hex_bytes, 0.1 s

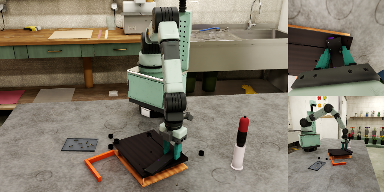R 110 646 910, 0 100 1, 77 1 -64, 40. Camera 712, 0 40 92, 100 0 0

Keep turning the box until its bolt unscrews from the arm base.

7EF80E8008028046CDAD2
